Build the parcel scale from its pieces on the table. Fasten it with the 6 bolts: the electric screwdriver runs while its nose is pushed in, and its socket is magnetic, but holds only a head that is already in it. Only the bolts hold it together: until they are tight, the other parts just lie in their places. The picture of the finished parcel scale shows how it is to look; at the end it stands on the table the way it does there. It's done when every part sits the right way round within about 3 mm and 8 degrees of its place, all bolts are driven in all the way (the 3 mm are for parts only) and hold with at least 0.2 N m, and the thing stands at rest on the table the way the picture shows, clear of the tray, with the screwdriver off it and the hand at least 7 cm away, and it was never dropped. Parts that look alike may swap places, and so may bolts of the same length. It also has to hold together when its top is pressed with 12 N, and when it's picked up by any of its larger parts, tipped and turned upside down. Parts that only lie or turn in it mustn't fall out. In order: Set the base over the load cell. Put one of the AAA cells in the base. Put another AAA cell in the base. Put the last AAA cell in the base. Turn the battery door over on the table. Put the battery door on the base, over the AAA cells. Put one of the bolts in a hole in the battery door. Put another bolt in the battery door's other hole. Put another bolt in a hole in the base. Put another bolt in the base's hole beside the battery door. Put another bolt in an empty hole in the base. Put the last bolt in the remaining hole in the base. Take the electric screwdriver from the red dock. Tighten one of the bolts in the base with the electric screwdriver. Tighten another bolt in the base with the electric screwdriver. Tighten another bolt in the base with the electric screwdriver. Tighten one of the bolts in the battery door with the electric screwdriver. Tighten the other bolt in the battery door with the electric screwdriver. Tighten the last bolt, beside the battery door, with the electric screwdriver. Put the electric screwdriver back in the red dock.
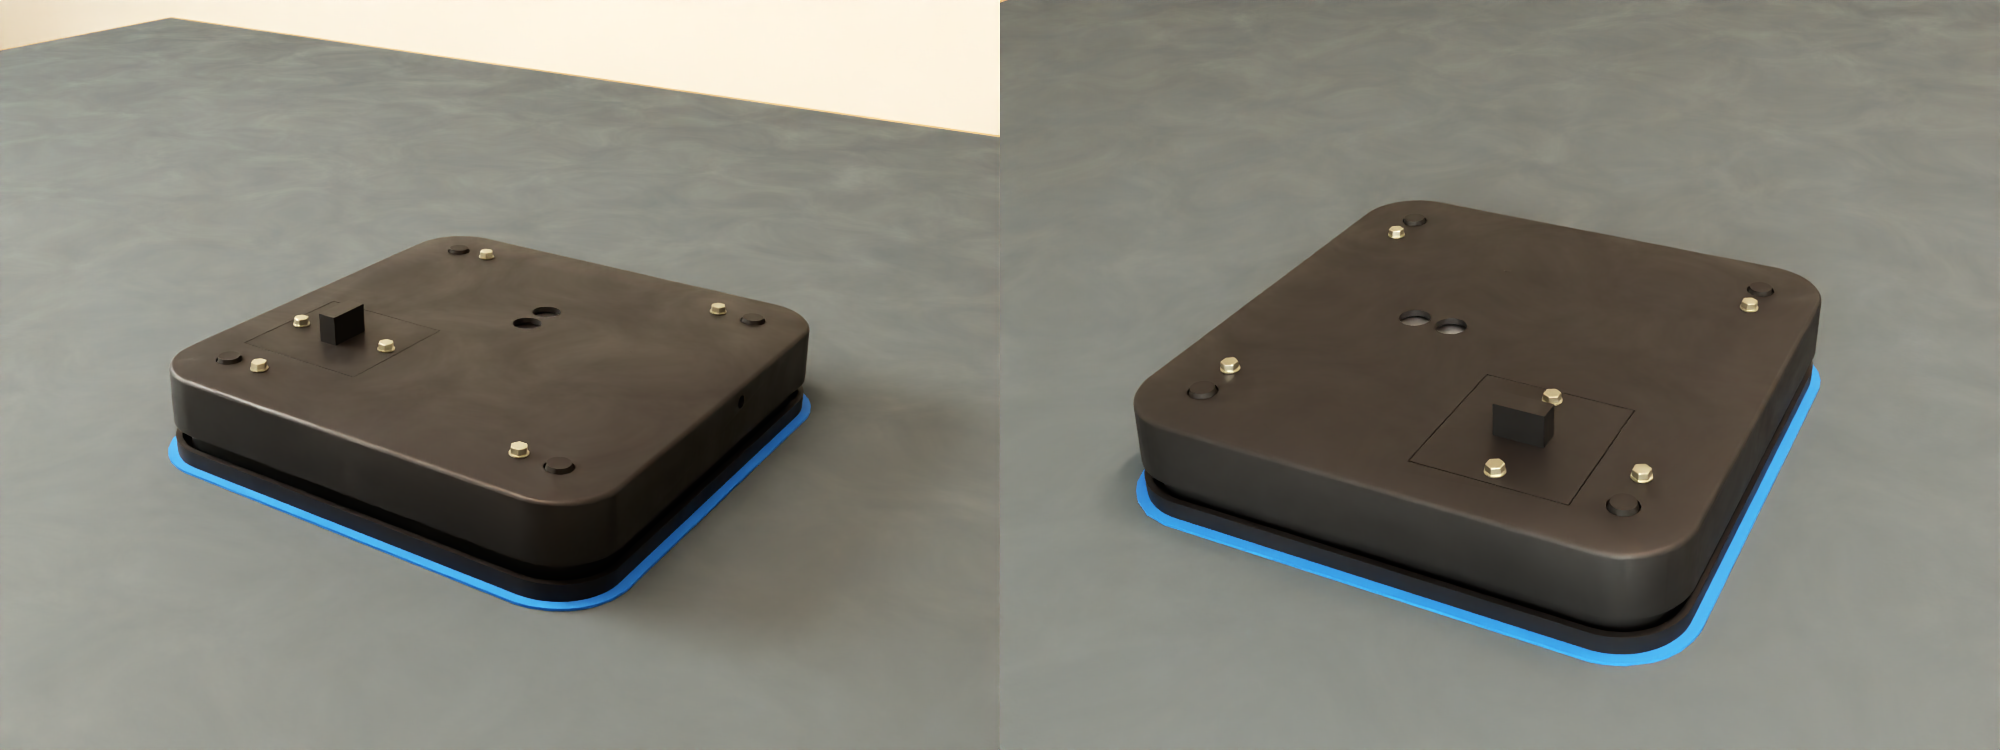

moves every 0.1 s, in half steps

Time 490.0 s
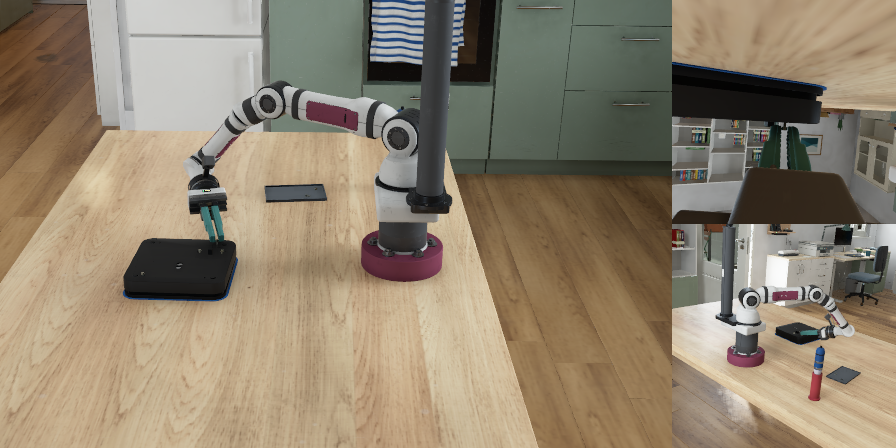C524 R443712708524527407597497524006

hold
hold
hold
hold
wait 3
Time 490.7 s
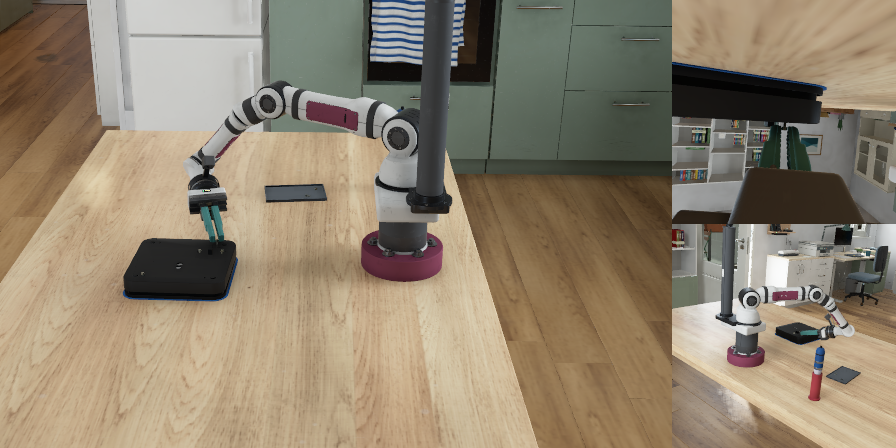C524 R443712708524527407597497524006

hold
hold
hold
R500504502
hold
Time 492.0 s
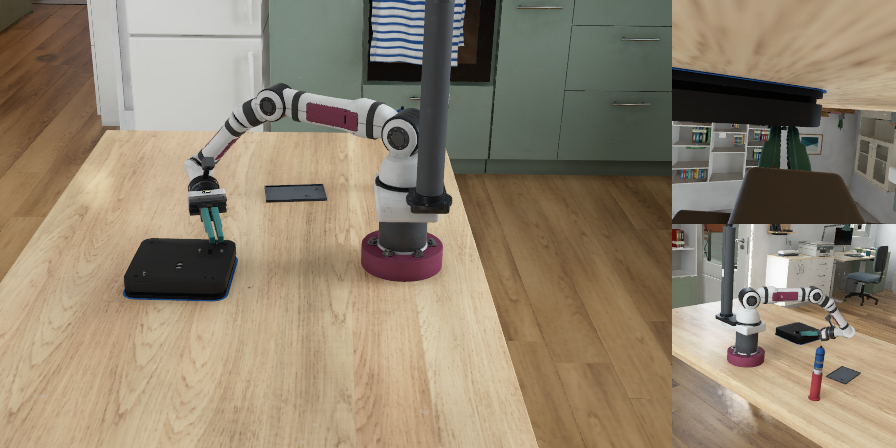C524 R443713709524527407597497524006

hold
hold
hold
hold
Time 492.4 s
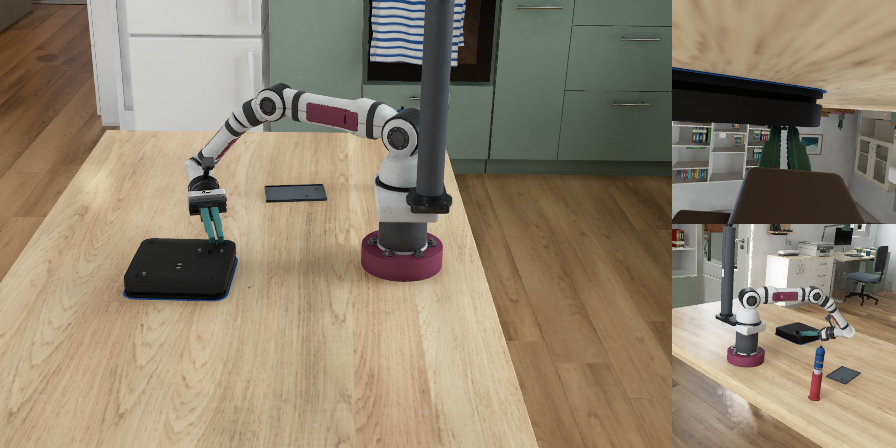C524 R443713709524527407597497524006

hold
hold
hold
hold
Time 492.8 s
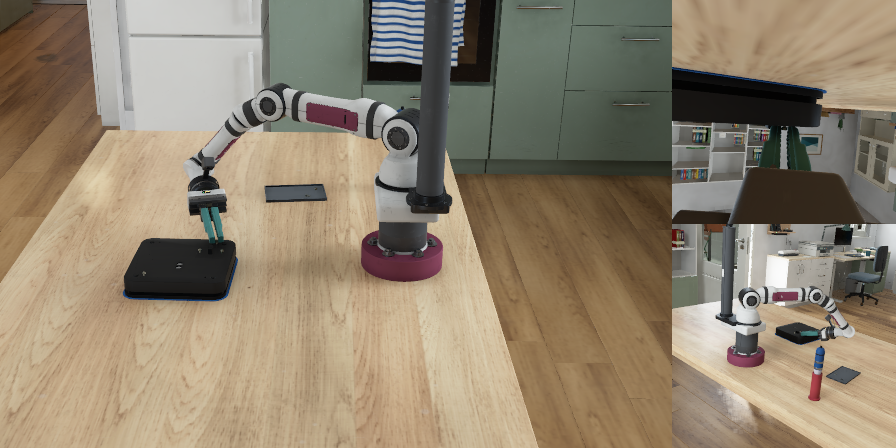C524 R443713709524527407597497524006

hold
hold
hold
hold
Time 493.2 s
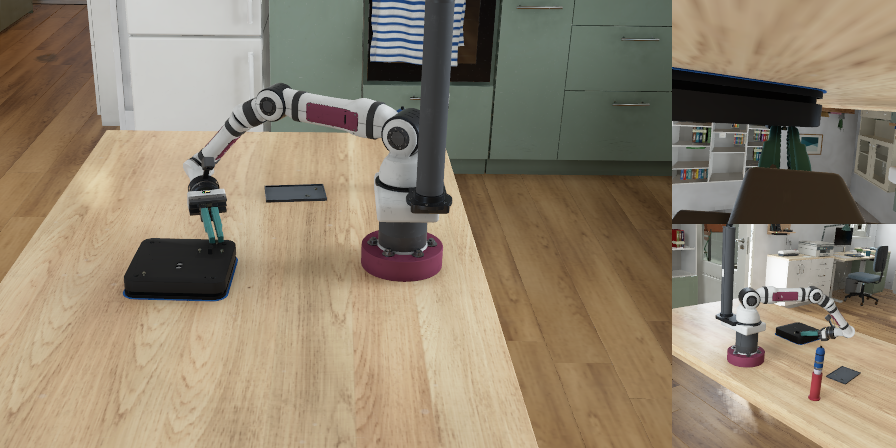C524 R443713709524527407597497524006

hold
hold
hold
hold
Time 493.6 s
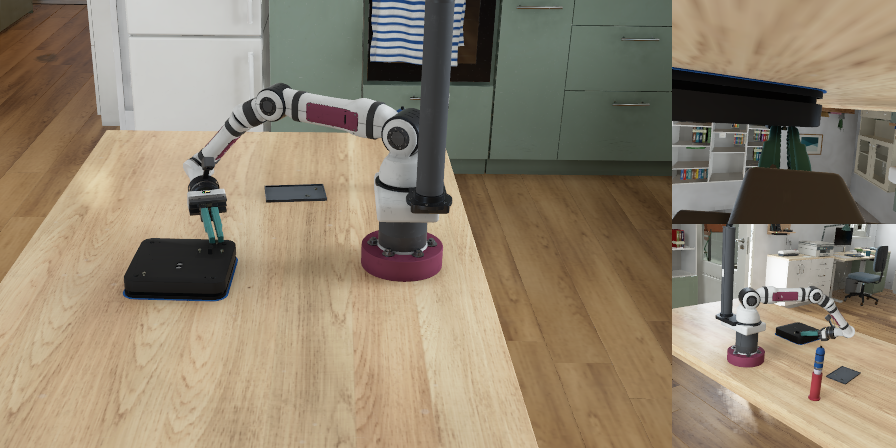C524 R443713709524527407597497524006

hold
hold
hold
hold
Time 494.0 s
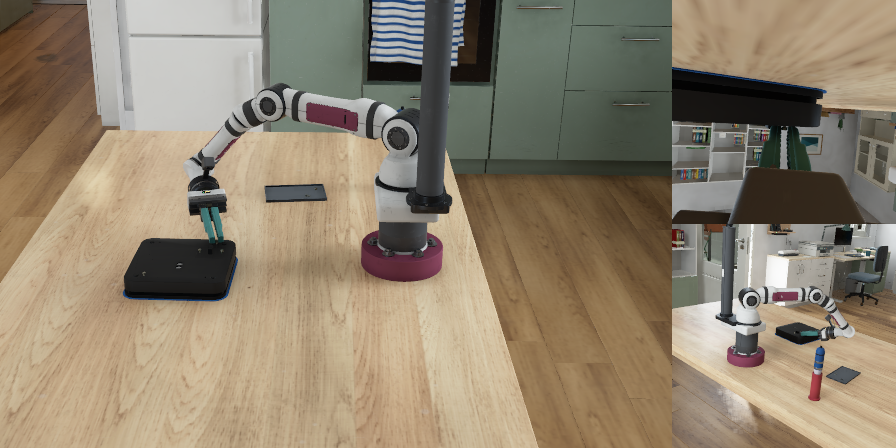C524 R443713709524527407597497524006

hold
hold
hold
hold
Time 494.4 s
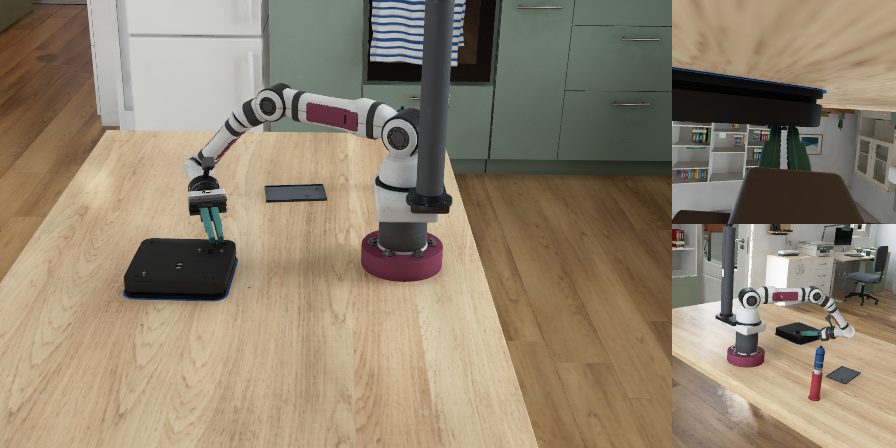C524 R443713709524527407597497524006

hold
hold
hold
hold
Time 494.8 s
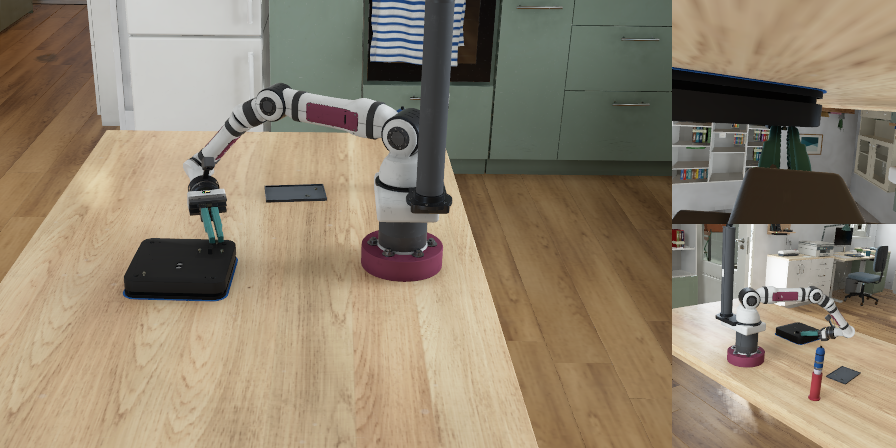C524 R443713709524527407597497524006

hold
hold
hold
hold
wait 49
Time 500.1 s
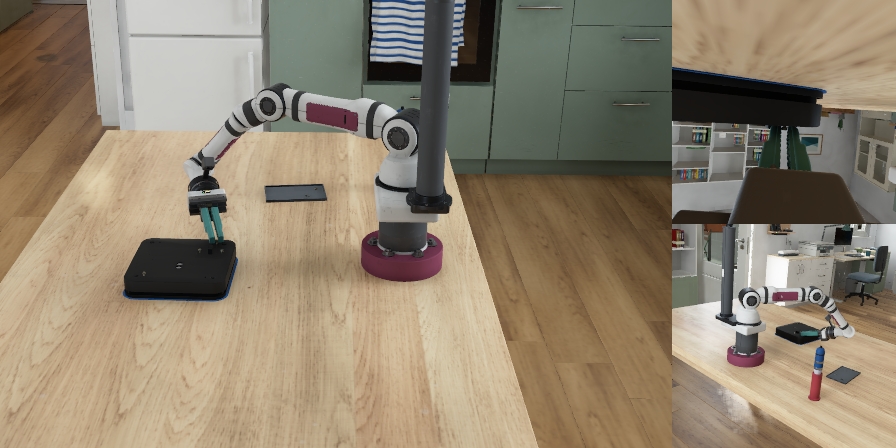C524 R443713709524527407597497524006

R500502500502498500514
R500502500502498500507
R500502500500500500500
hold
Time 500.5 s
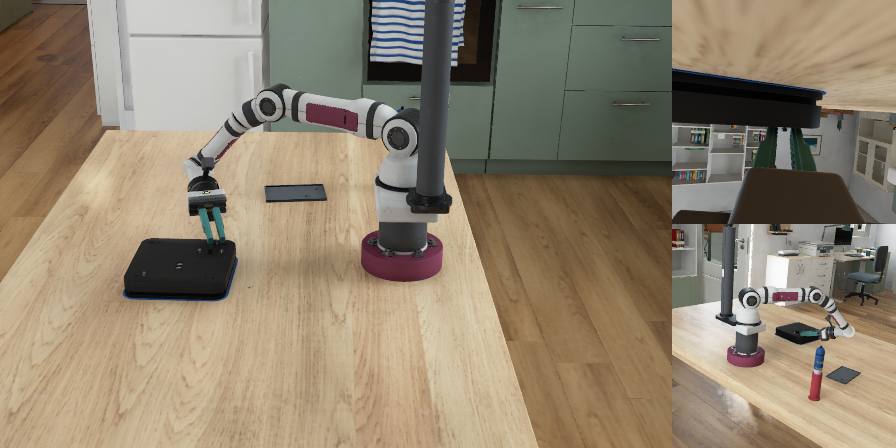C524 R443713709524527407597497524013

hold
R500496500
R500490500
R500480502
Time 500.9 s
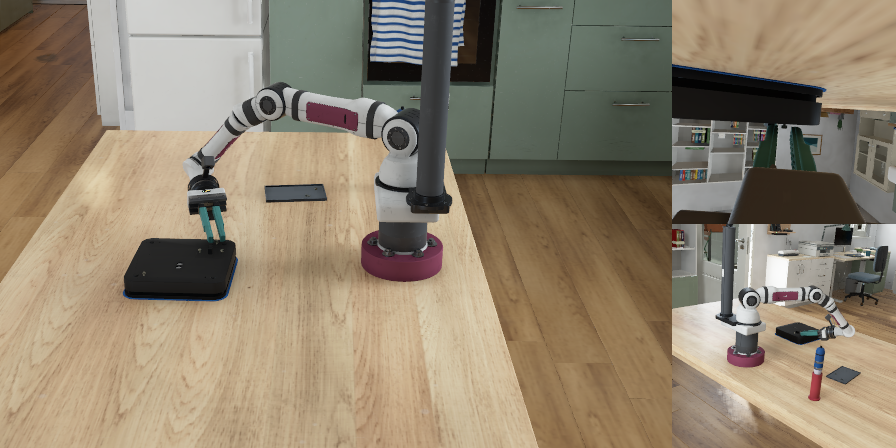C524 R443712709524527407597497524013

R499470504502500500503
R503468515504500503500
R504472529509500504500
R508484553517498507496
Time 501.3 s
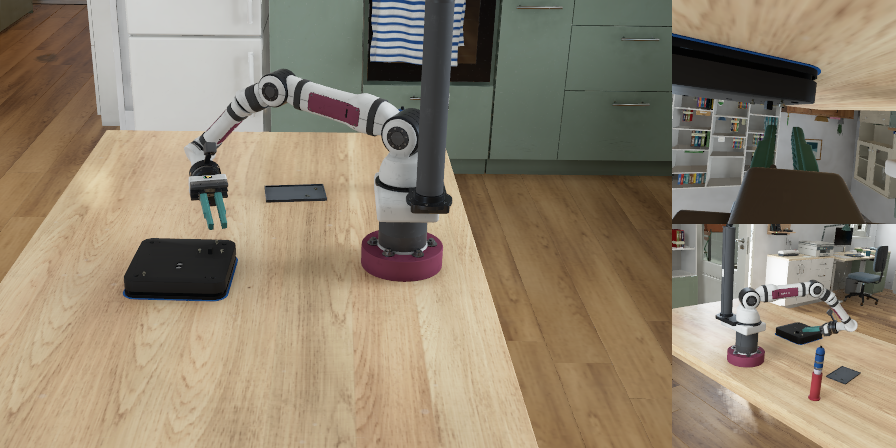C524 R443706713523533408597498524016

R512496574522498511500
R519506589528498512500
R523512597532496513500
R529516600534496513500
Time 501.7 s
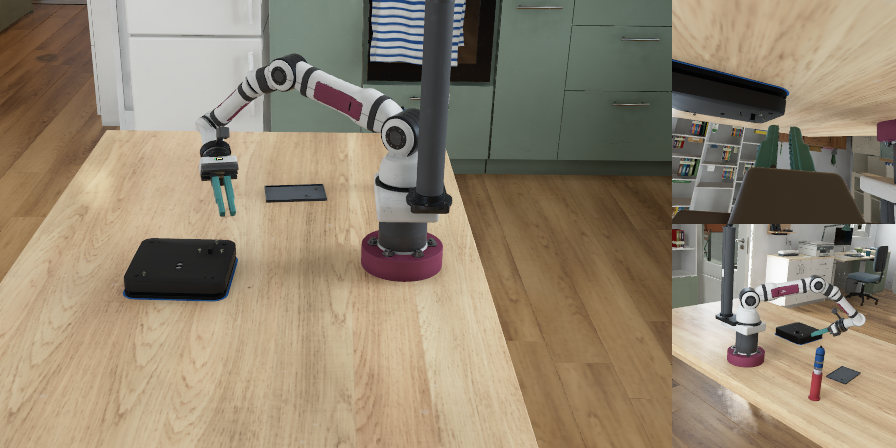C524 R447707732520552417597502525011

R530516602534496513500
R534516603534496513500
R536514603534496513500
R540514604534496513500
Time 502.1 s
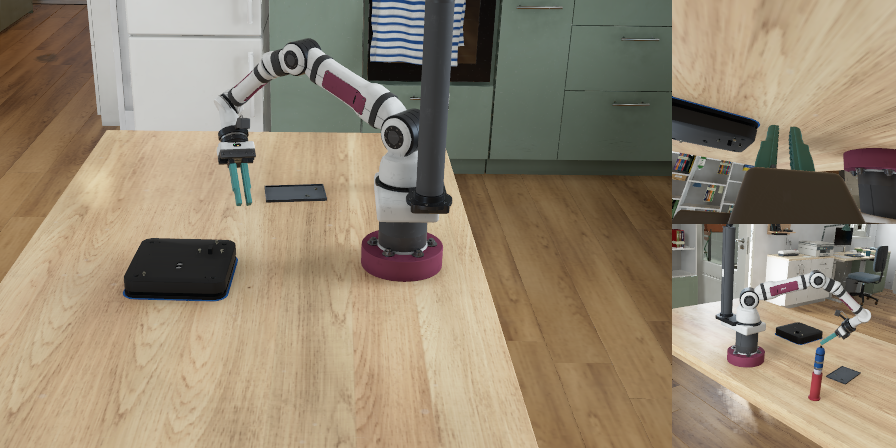C524 R454709753516572432596505527011

R542514604536494513500
R545512601536494511500
R547512599534496511500
R550512598534496511500
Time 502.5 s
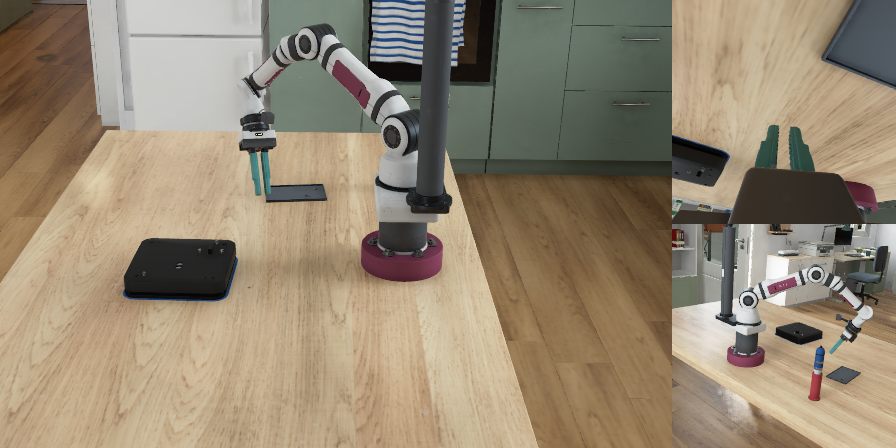C524 R463711773510587451595507531011

R552512596534494511500
R556510595534494511500
R561510594535494509500
R563510592535496509500
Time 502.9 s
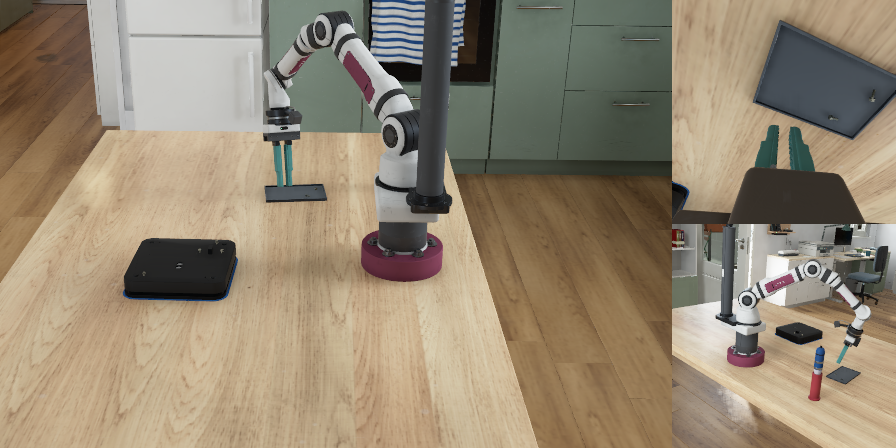C524 R475713792504596473593506536011

R566510589535496509500
R563508580533494509500
R555506570529496508500
R542504553522496504500
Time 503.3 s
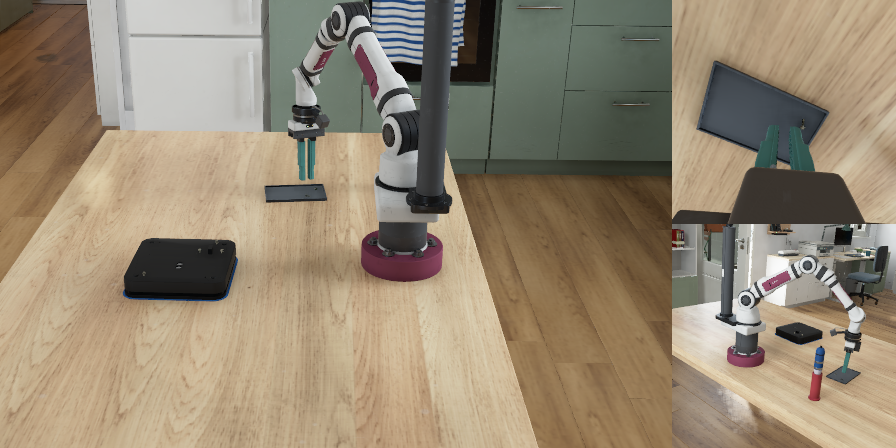C524 R487714807498600493592505539011

R530502535516498503500
R517502518
hold
hold
hold
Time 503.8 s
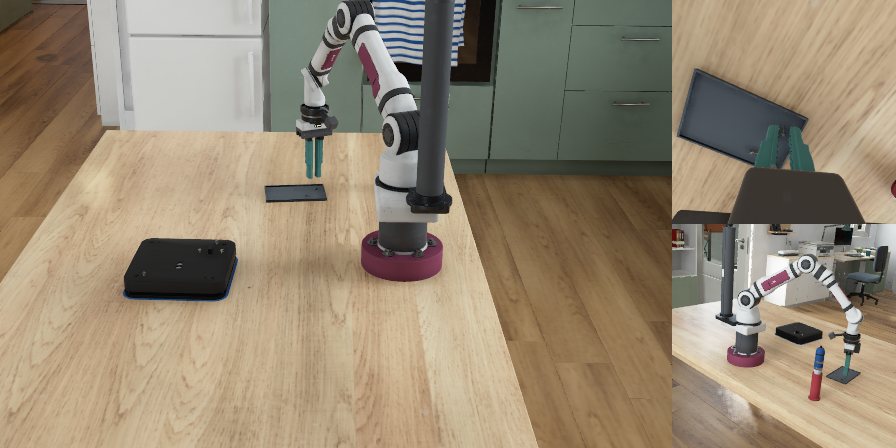C524 R490714811497600498592504540011

hold
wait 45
R500504498500498500500
R503510496
R506516493500496500500
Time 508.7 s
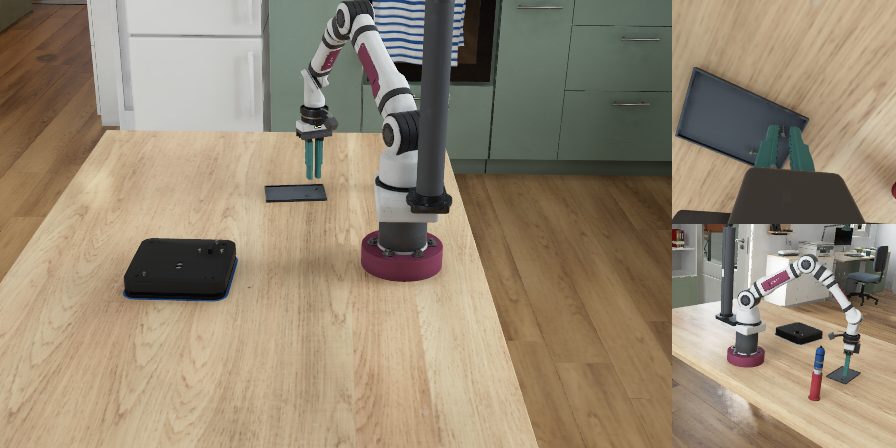C524 R491715810497600498591504541011

R506520491500494500500
R504522491
R504522493500496500500
R503518496
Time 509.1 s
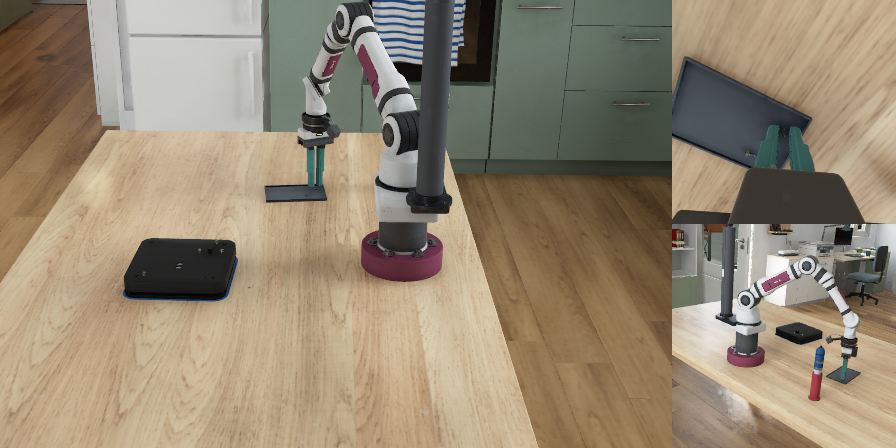C524 R492720808497600498590504544011

R500514498
R500508500
R500506500
R500502500
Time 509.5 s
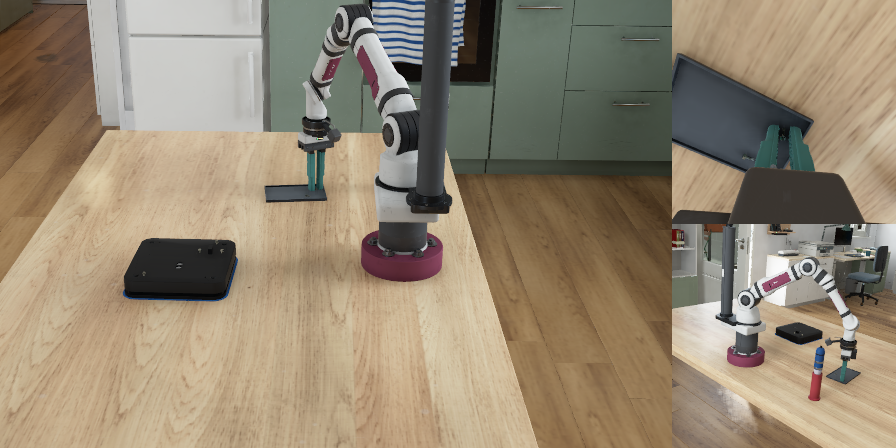C524 R492721808497600498590504544011

R500502500500500500497
hold
R500502500500500500496
hold
R500502500500500500497
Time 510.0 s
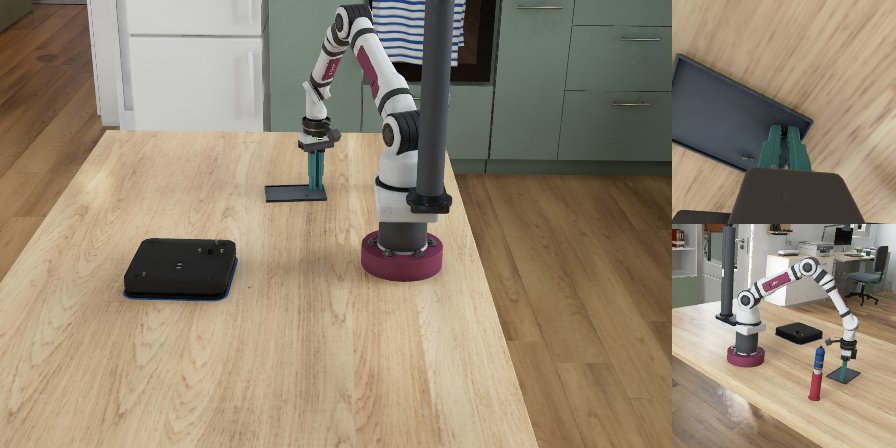C524 R492721808497600498590503544007

hold
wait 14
R498500500
R496498501
R491498504
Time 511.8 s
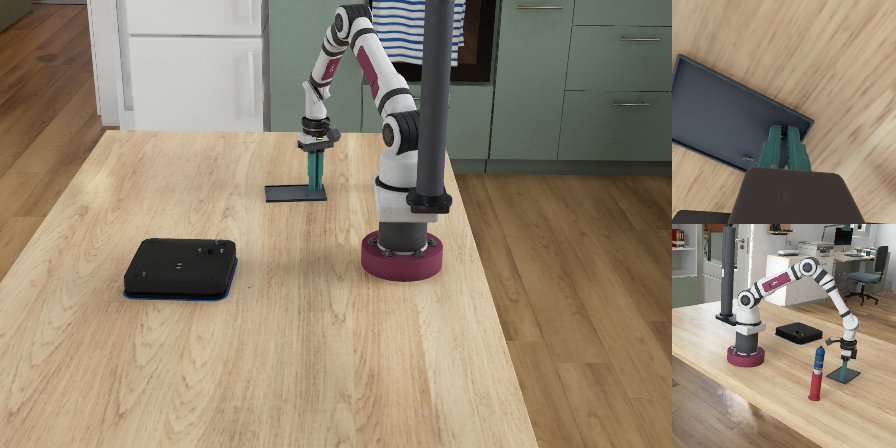C524 R491721808497600498590503544006

R487498505
R487500505
R491502504
R495502503
